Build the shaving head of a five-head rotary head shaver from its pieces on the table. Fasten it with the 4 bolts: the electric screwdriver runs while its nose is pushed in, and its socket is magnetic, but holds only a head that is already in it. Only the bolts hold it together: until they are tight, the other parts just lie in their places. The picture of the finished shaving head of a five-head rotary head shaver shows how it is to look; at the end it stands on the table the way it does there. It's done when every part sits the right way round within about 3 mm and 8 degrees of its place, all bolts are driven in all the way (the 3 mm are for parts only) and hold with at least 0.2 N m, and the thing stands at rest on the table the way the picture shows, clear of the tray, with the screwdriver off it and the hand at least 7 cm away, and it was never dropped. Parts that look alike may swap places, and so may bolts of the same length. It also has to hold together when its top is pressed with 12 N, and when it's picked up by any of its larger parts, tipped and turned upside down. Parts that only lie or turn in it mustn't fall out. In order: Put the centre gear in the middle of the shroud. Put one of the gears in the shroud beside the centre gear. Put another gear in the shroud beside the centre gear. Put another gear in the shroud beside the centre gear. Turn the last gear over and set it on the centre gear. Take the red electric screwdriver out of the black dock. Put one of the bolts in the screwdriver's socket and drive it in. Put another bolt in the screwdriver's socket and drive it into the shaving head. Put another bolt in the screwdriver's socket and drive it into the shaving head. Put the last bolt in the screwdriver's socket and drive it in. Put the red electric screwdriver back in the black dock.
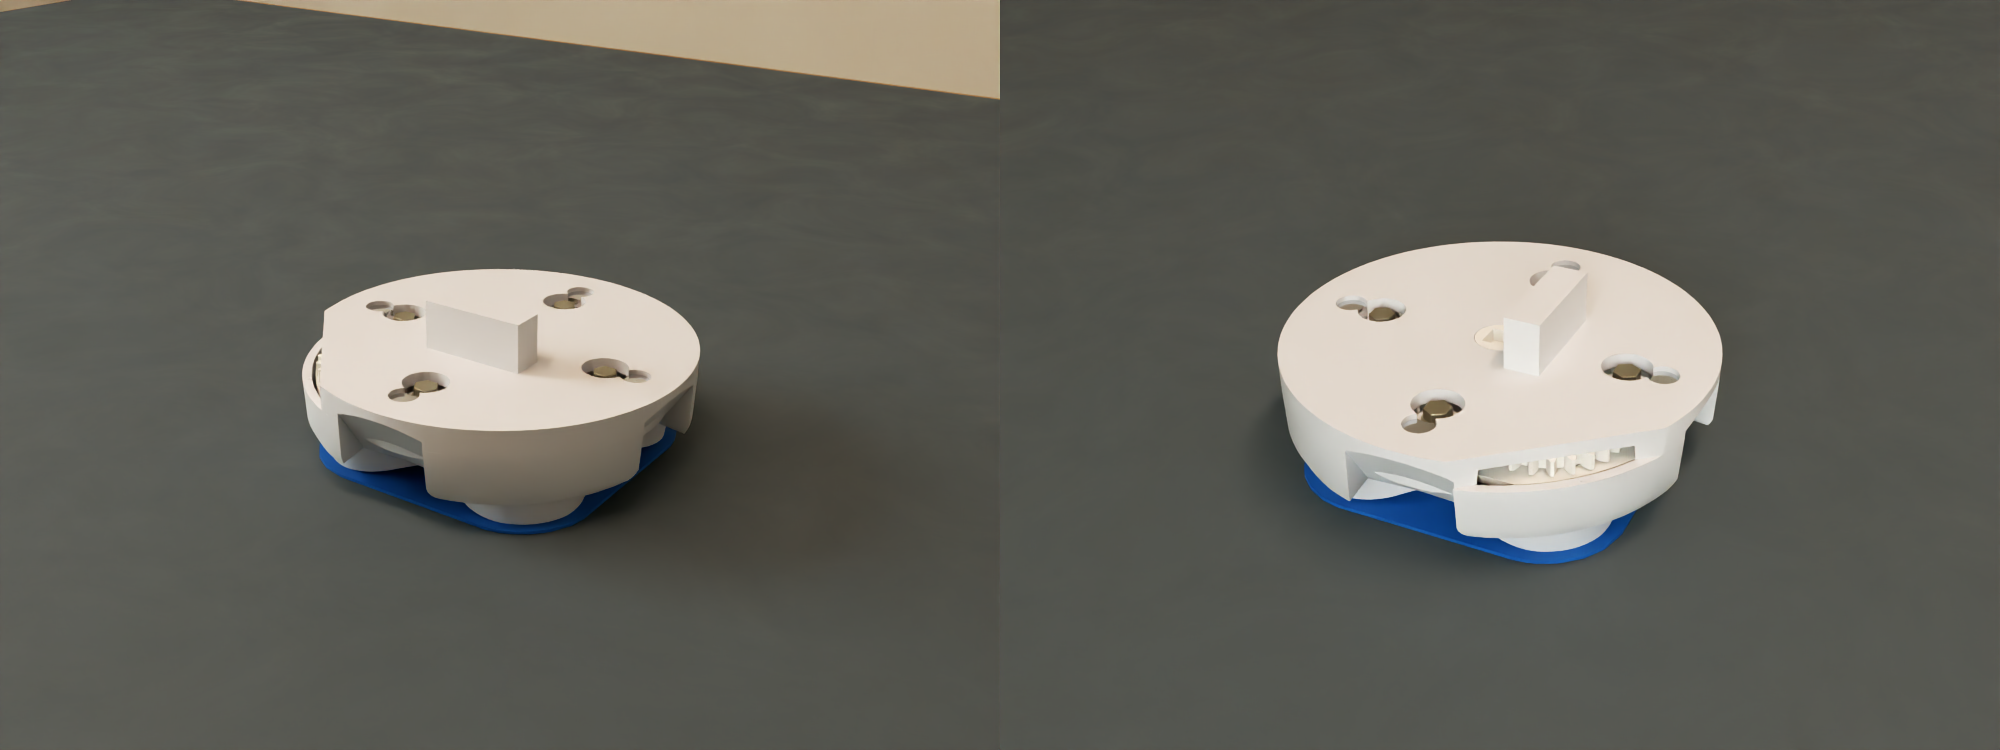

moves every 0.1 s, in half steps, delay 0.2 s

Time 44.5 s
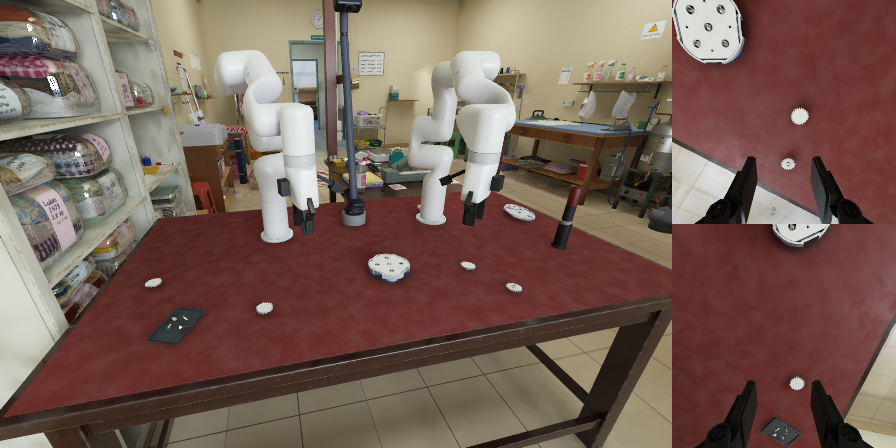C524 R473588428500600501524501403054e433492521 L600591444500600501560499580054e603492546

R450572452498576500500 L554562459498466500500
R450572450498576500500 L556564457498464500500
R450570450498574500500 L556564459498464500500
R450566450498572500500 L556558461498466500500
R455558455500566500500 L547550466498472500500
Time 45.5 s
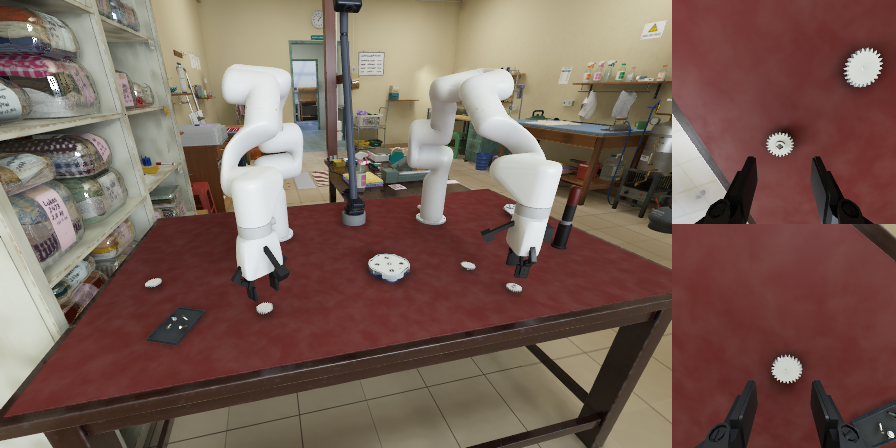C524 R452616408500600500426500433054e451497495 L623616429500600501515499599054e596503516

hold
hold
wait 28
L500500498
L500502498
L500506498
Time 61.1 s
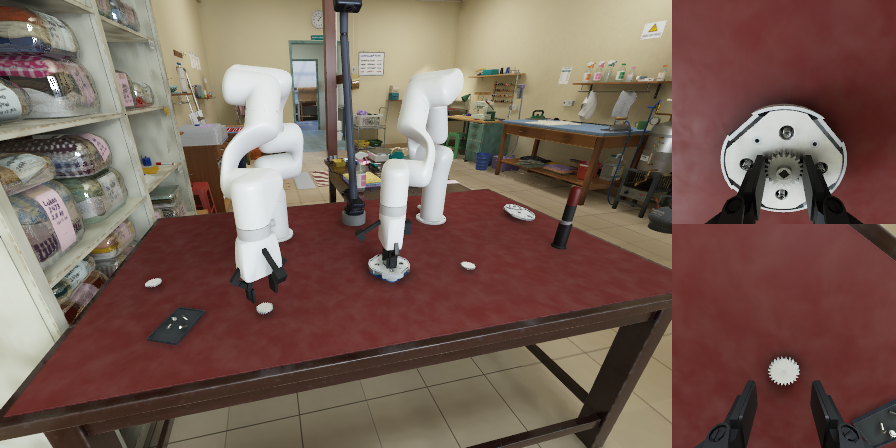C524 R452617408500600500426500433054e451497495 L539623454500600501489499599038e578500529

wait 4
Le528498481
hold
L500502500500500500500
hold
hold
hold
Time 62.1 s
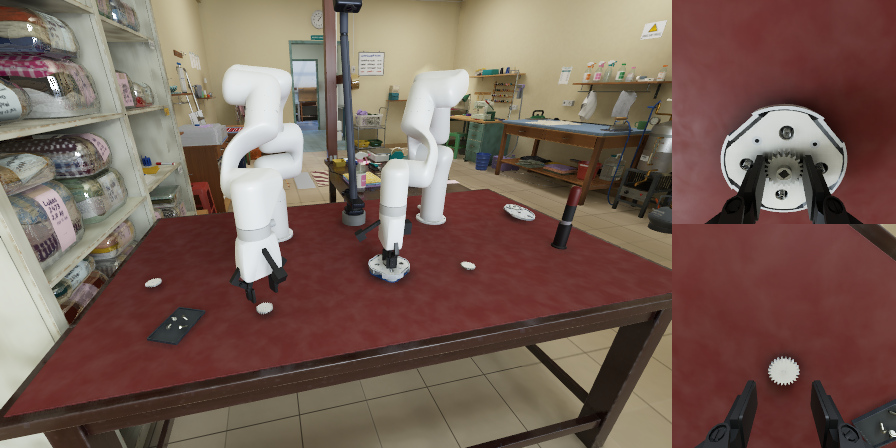C524 R452617408500600500426500433054e451497495 L539623454500600500489500599038e582500527

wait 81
L500502500500500500515
L500502500500500500507
hold
hold
hold
R500500500500496500500
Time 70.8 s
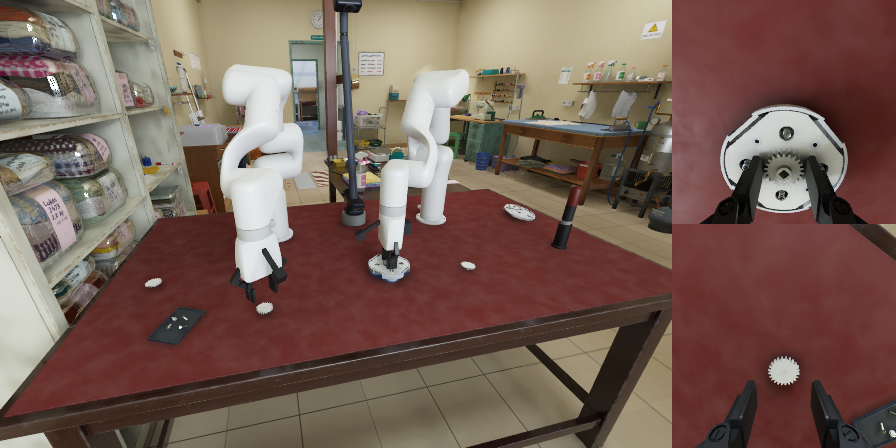C524 R452617408500600500426500433054e451497495 L539623454500600500489500599045e582500527

R502502500500492500500 L500500500
R504508501498478500500 L500492500
R504518501500456502500 L500482500
R506526501500444502500 L504470499
R506528499500444502500e513508484 L512462502
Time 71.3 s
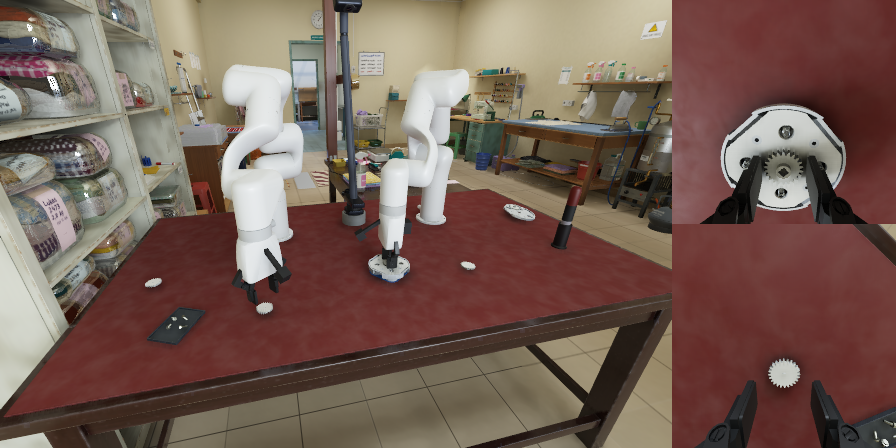C524 R453619408500600500439500420054e451497494 L539621454500600500489500599045e582499528

R504528501500458502500 L530454505
R504526501500476502500 L547452509500500500509
R500522500 L563452511
R500520500 L574448515
R500512500 L584448517
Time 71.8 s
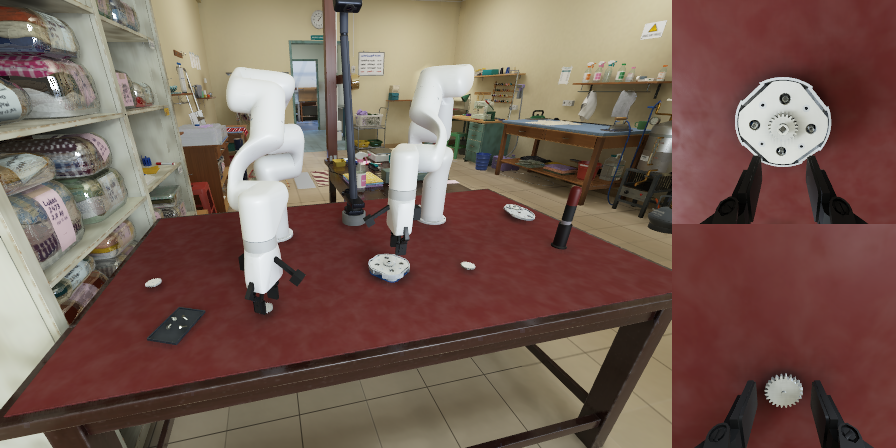C524 R454626408498600500468499405054e454500490 L549609456500600500489500599045e591494537

L586446518
R500502500 L584448519
R498502500500500500460 L586448520
R500500500500500500460 L586448520
R500498500498500500460 L584448517
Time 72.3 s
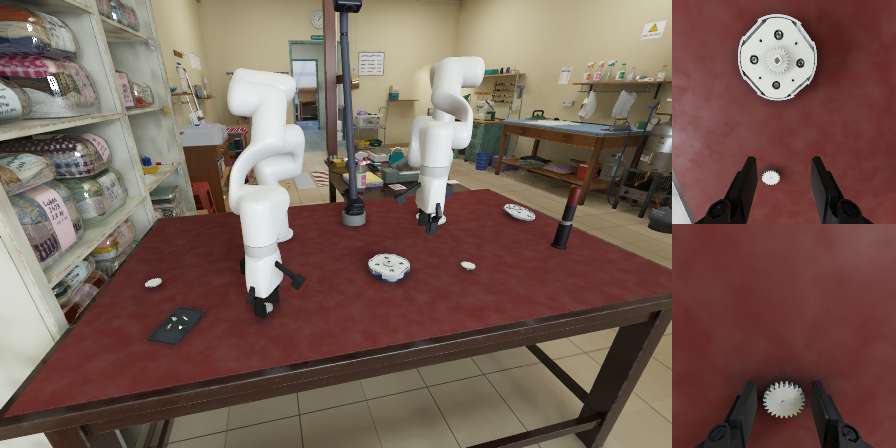C524 R454628408498600500468499405054e454500489 L572594461500600499489500599054e604491554

L583450515
R500500500500500500460 L579450514
R500500500500500500490 L563458511
R500500500500500500490 L550466507
R500500500500500500490 L531480506
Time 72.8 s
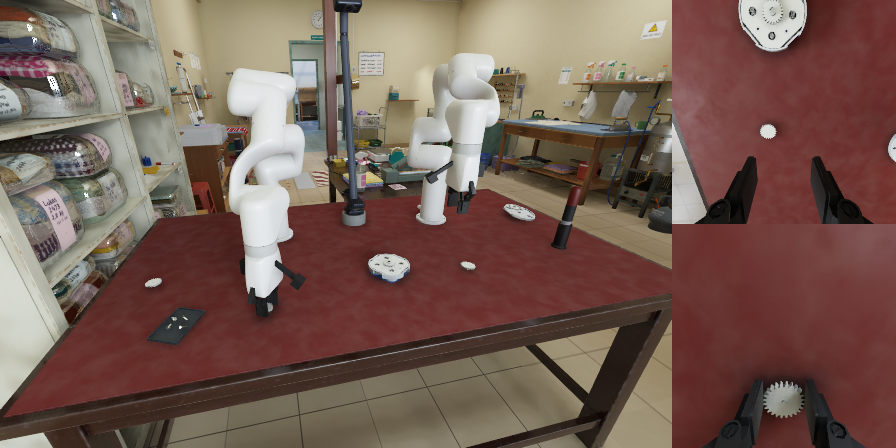C524 R454627408498600499468498405041e454500489 L593581465499600499489501599054e611493568

L516488501
L504496501
hold
hold
hold
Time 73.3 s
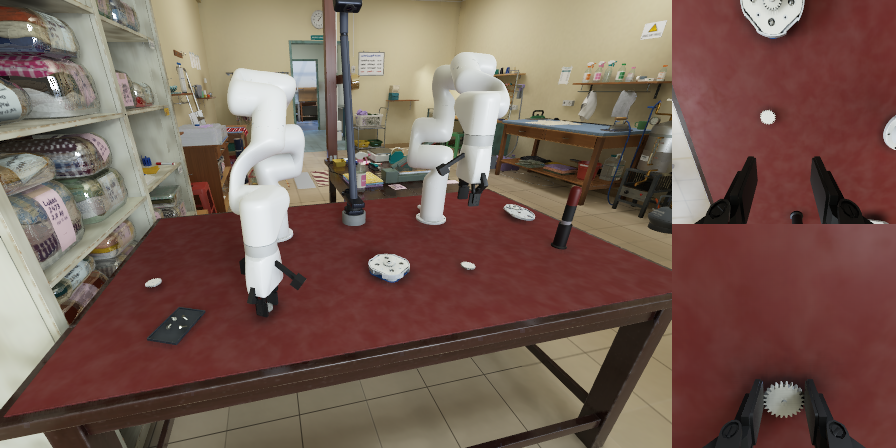C524 R454627408498600499468498405041e454500489 L598578466500600500488500599054e612493570

L500500500
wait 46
R500494500
R502484502
R506472503500504500500
R517462507500512498500
R532456512500522498500
R551452519500534500500
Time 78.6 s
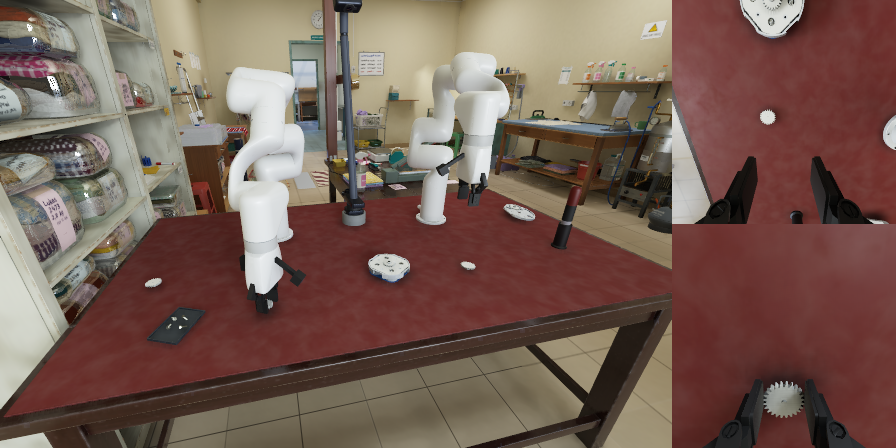C524 R455623409498600499465498406041e452498493 L598578466500600500489500599054e612493570

R568454529502546500500
R580458531500554500500
R588462532500558500500
R589470534502556500500
R592472533500558498500
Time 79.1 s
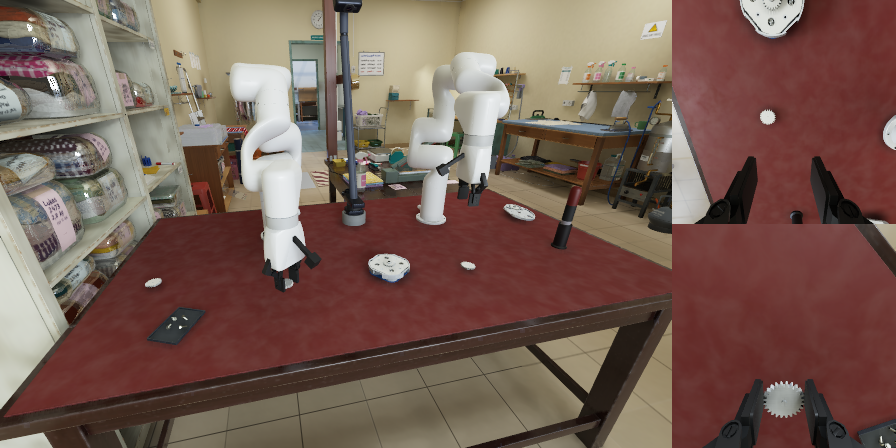C524 R472611415499600499431498427041e450494503 L598578466500600500489500599054e612493570

R590478532500558498500
R592480533500560498500
R593486535500558500500
R593492537500558500500
R591502539500558500500
